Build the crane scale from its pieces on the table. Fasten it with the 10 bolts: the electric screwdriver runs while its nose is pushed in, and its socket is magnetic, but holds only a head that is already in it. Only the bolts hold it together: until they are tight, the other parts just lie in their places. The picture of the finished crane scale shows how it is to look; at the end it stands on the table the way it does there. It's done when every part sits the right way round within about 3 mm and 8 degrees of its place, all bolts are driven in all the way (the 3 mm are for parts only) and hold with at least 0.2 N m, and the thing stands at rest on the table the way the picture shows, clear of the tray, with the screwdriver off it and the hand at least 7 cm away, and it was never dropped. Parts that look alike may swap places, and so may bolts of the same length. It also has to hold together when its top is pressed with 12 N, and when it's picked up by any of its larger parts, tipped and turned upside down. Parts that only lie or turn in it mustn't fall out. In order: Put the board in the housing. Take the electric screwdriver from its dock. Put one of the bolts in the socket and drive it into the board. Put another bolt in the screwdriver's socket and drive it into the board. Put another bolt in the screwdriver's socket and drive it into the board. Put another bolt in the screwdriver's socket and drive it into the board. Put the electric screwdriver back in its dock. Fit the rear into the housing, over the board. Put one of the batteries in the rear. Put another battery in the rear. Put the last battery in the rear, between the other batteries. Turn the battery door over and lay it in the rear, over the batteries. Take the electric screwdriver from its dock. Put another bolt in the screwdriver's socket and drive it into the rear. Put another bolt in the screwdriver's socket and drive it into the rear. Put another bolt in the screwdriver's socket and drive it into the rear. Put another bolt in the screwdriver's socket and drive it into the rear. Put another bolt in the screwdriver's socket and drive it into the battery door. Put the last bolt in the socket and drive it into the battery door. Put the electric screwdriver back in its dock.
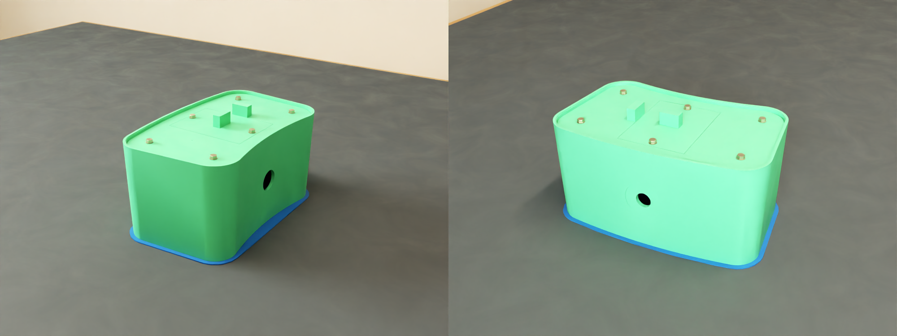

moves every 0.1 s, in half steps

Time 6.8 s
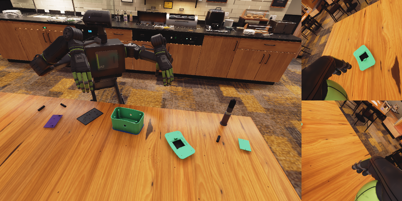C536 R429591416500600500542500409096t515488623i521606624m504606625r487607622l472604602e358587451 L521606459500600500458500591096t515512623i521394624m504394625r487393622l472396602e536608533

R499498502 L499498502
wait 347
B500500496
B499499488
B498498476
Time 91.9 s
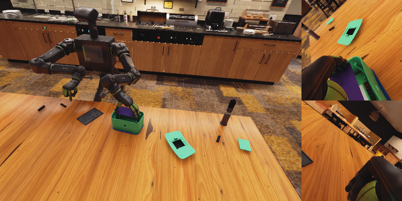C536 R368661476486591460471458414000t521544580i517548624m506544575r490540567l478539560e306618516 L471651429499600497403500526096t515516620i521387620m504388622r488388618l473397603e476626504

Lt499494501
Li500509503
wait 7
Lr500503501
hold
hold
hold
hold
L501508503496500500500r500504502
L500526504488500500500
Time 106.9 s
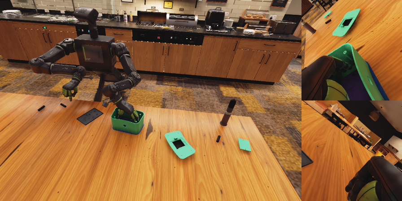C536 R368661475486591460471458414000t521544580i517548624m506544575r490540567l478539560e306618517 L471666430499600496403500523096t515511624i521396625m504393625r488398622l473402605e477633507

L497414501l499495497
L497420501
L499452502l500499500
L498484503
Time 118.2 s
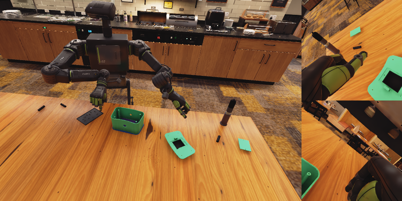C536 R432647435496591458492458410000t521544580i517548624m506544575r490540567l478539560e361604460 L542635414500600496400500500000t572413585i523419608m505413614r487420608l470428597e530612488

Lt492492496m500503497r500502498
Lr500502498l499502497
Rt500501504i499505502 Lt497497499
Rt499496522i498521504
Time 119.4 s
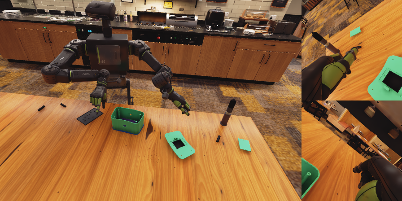C536 R432647435496591458492458410067t516490623i515601625m506544575r490540567l478539560e361604460 L542635414500600496400500500000t565404580i523419605m505416611r487422606l469431591e530612488

hold
hold
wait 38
R491502504508486498500t500515501i500489500 L510498511487500499500
R482510508524460495500t500516501 L532498528462498498500
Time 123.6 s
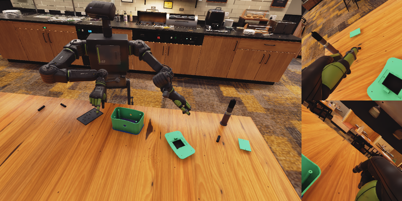C536 R431648435500593463500463407059t515495624i515595626m506544575r490540567l478539560e359603460 L544635415501599488400501500000t565404580i523419605m505416611r487422606l469431591e531613490

R474512513532444493500t500514498i500490499 L550496546441496498500
R472512516534438494500t500509493i500491488e378466544 L559496553432496497500
R472512516533434496500t500511486i500488482 L566498553430496496500
R472514516531432499500t500510485i501490484 L572502552429496495500e564514654
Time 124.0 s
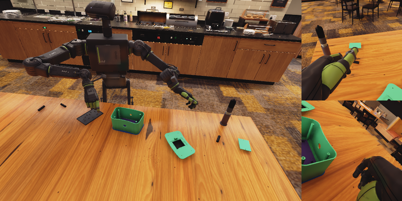C536 R426651439513599491543486411034t516512615i515579612m506544575r490540567l478539560e334597469 L559634425505580441400502496000t565404580i523419605m505416611r487422606l469431591e548624517

R476514514525436501500t501511489i501491492 L570504551432496497500e557484650
R479510511520442502500t501512495i501490499 L565504548443498499500
R481510512516446505500t501510498i501488500e491454507 L564506545450498498500
R481512512513448505500t501510499i501488500 L564506545454498499500
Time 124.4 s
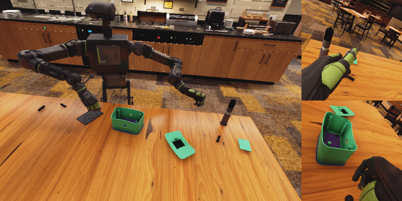C536 R421655443509599510578499437016t517524607i517567608m506544575r490540567l478539560e327588473 L574635434507548413400502493000t565404580i523419605m505416611r487422606l469431591e558618546

R479512511510446506500i501495500 L562504544457500498500e500488574
R478512513509442505500i501495500 L566500546459500499500e474542568
R476516516508436507500t500505500 L578502553463498499500e449594563
R476520521506430506500t500499500i500497499r500501499 L589504562468496500500e435610547
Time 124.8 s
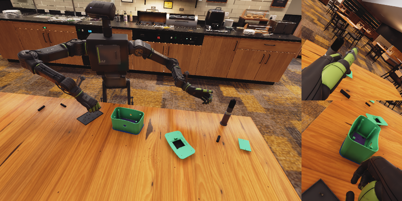C536 R416658446497598518597507478006t517531606i518561608m506543574r490540567l478539560e328588472 L590634443507521402400500493000t565404580i523419605m505416611r487422606l469431591e553625561

R476518521504426505500t500504498i501490496m500500498r500501498l501500498 L592502564473496498500e434594526
R476518521502426504500t502511493i503485491m500500497r500500497l501500497 L593502562478496498500e446568510
R476518521501428503500t502516492i503484491m500500497r500500497 L592502561482496499500
R475520522499428502500t500497502i499507503m500500502r500500501l500500501 L590500560487498499500
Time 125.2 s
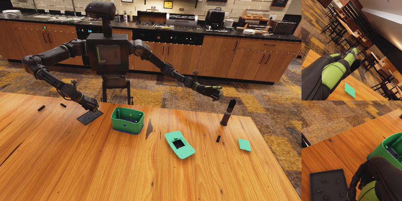C536 R411663450485598515594509533000t519538602i520550603m506543571r490540563l479539557e333594469 L612634457509506401400500491000t565404580i523419605m505416611r487422606l469431591e543639566

R473522521499428502500t499496504i498509505m500500502 L585496560488500500500
R475530518500434500500i498509505m500500502 L584494559491498499500
R486544512500448500500m500500501r500500501l500500501 L587496556496498500500
R493546508500466500500 L581498541
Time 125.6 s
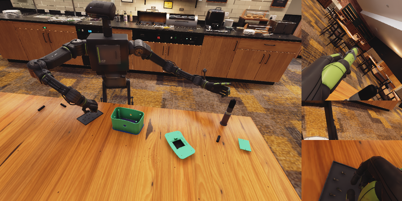C536 R407671453480598507571509570002t518534606i518559608m506543574r490540566l478539559e340600466 L631634469509501400400500491000t565404580i523419605m505416611r487422606l469431591e547634566

R496526502499484502500 L560498505
R497506501 L534496483
R497498501500500500500e504492498 L513494487
hold
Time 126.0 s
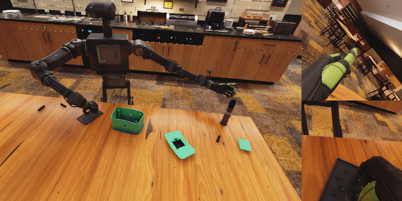C536 R407673453480598506568510573002t518534606i518560608m506543574r490540566l478539559e342601465 L638634467509501400400500491000t565404580i523419605m505416611r487422606l469431591e551630560

R499498502
hold
hold
L497496501498500499500
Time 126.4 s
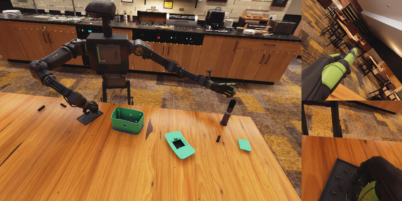C536 R407673453480598506568510573002t518534606i518560608m506543574r490540566l478539559e342601465 L638634467509501400400500491000t565404580i523419605m505416611r487422606l469431591e551630560

hold
hold
L500494496499500497500
L505492475499500490500
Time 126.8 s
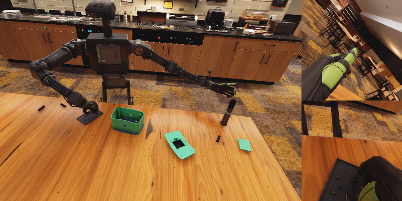C536 R407673453480598506568510573002t518534606i518560608m506543574r490540566l478539559e342601465 L638633466509500400400501491000t565404580i523419605m505416611r487422606l469431591e551630559

L510490455500500484500
L513488443501500479500
L512488440499498478500e495506399
L508490440500498481500
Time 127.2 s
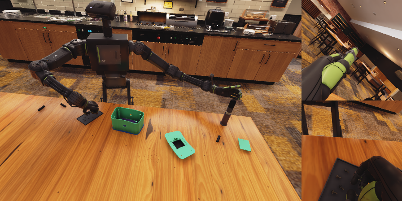C536 R407673453479598506568510573002t518534606i518560608m506543574r490540566l478539559e342601465 L642632453509498400402517491000t565404580i523419605m505416611r487422606l469431591e550632540

L501492440499500486500
L491492441
L482496440
L479498441
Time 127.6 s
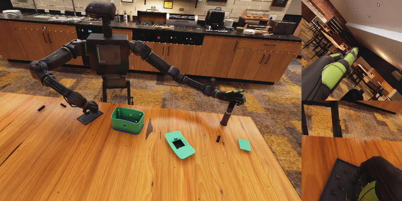C536 R407673453480598506568510573002t518534606i518560608m506543574r490540566l478539559e342601465 L640631439509497400403522491000t565404580i523419605m505416611r487422606l469431591e549627523

L476500446
L466502459
L464502474
L477500491
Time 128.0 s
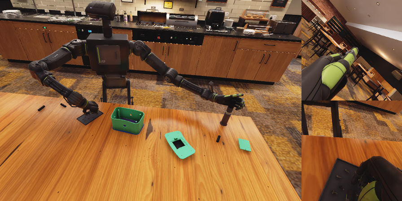C536 R407673453480598506568510573002t518534606i518560608m506543574r490540566l478539559e342601465 L634633430509497400403521491000t565404580i523419605m505416611r487422606l469431591e545629518

hold
hold
hold
L496496502
L494496503501500498500
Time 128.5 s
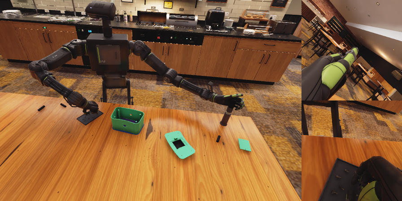C536 R407673453480598506568510573002t518534606i518560608m506543574r490540566l478539559e342601465 L633633430509497400403521491000t565404580i523419605m505416611r487422606l469431591e545630518

L491498504
L489498503
L489498503
L489498503
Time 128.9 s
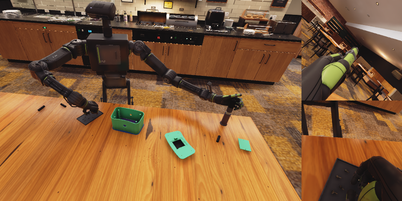C536 R407673453480598506568510573002t518534606i518560608m506543574r490540566l478539559e342601465 L632633431509498400403522491000t565404580i523419605m505416611r487422606l469431591e544632520

L488498505
L489498503
L489498503
L489498503
